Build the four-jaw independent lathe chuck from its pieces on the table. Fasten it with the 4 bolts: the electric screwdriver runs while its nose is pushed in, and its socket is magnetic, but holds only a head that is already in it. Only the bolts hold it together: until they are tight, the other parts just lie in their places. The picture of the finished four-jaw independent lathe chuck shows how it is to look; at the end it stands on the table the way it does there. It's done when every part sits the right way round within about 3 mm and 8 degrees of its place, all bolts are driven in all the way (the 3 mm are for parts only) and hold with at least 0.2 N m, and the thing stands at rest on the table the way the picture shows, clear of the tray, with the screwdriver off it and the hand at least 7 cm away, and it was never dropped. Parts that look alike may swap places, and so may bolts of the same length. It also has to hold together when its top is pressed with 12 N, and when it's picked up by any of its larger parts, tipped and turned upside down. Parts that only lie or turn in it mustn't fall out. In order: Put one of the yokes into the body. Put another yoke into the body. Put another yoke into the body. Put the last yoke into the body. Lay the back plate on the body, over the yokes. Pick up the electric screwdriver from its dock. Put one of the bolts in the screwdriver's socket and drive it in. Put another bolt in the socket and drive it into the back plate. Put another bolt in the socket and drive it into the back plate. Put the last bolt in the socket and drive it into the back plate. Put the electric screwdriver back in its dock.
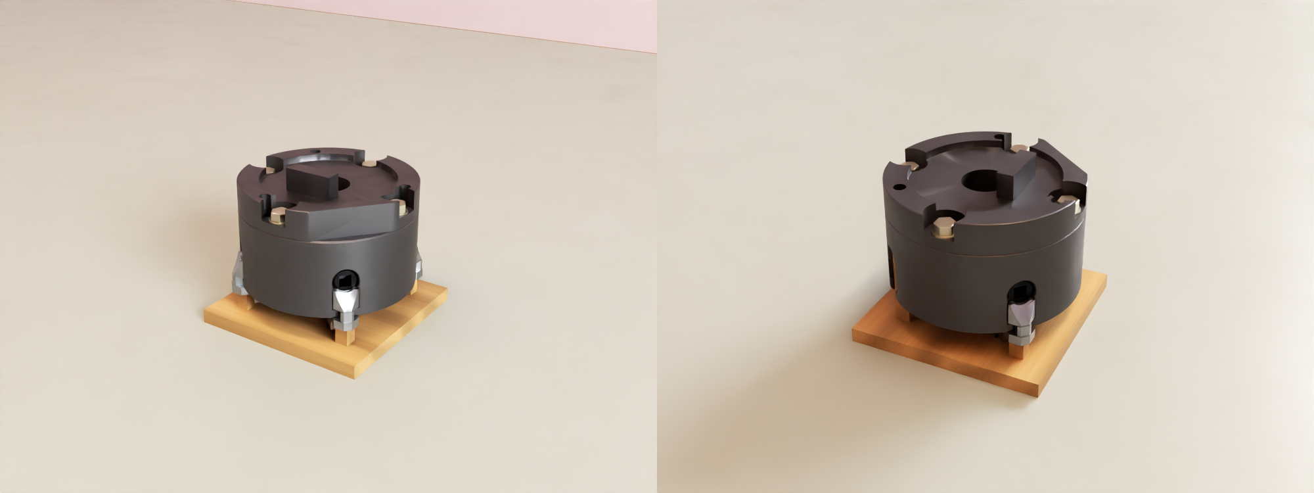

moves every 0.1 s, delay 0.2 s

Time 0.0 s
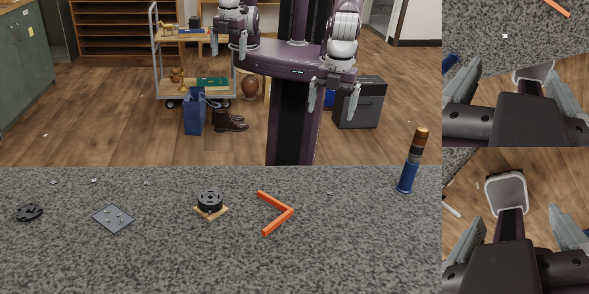C532 R502602559500600500411500546094e516507615 L570615475500600501411500546094e588524533

R500499501 L500499501
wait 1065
R500497501 L500497501
R500492501e500492500 L500491501e500492500
R500484501e500483499 L500483501e500483500
R501477502e500476499 L501477502e500477499
R501473502e500472499 L501473502e500473499
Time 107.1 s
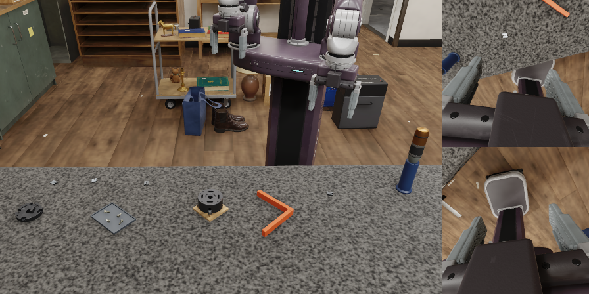C532 R502598559500600500411500546094e516503615 L570611475500600500411500546094e588520533

R500470501e500470499 L500470501e500470499
R500469500e500469498 L500469500e500470499
R500471501e499469498 L500470501e499469498
R500473502e499468497 L500472502e499469497
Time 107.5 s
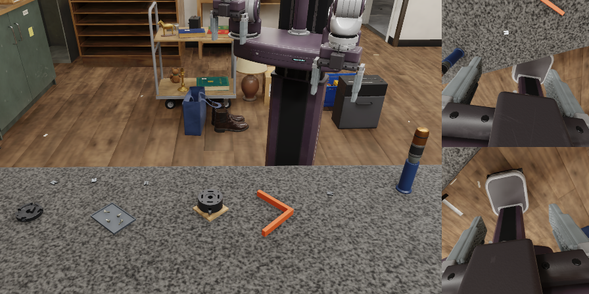C532 R502585559500600500411500546094e516491616 L570598475500600500411500546094e588508534

R500477502e499470495 L500476502e498472495
R500484502e499476495 L500483501e498478495
R500492501 L500492500
hold
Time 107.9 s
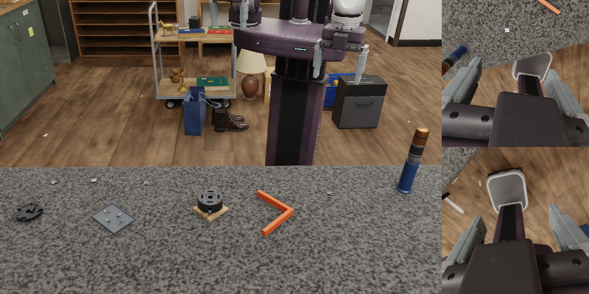C532 R502575559500600500411500546094e516481616 L570588475500600500411500546094e588498534

hold
hold
hold
hold
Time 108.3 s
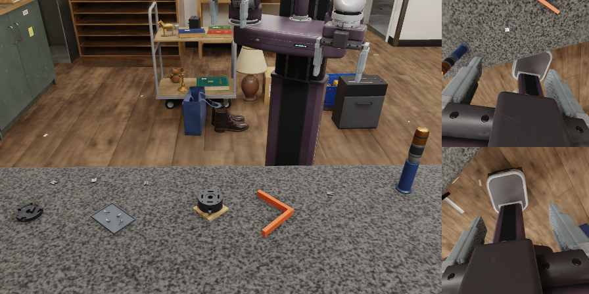C532 R502575559500600500411500546094e516481616 L570588475500600501411500546094e588498533

hold
hold
hold
B502498502
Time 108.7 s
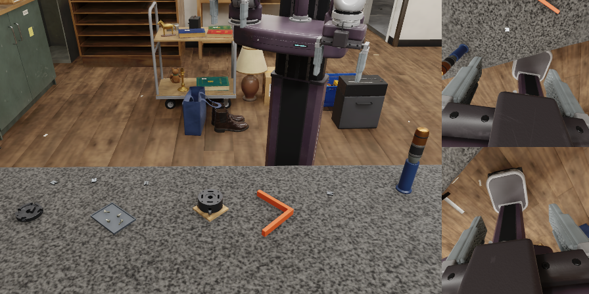C532 R502575559500600500411500546094e516481616 L570588475500600501411500546094e588498533

B507492508
B514485515
B521478521
B527472527
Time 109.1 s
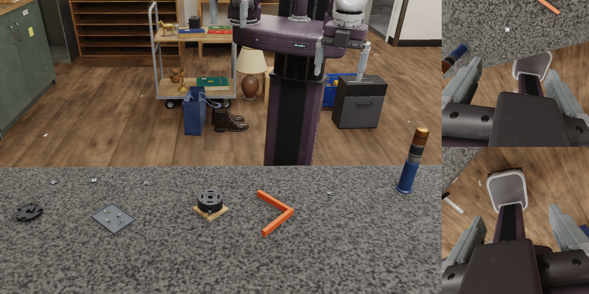C532 R500575557500600500410500543094e512481613 L571588474500600500410500543094e586498533

B533466533
B537461538
B541457542
B545455545
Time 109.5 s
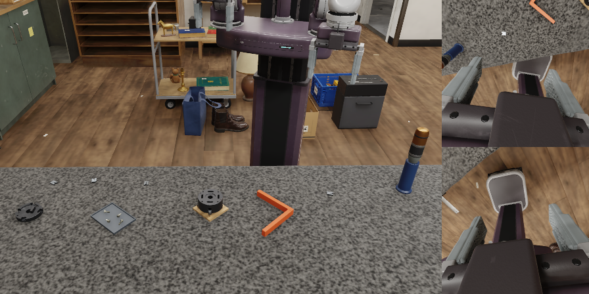C532 R486575544500600500406500535094e494481602 L564588469500600500406500535094e575498529

B547453547
B548452548
B548452549
B546453547
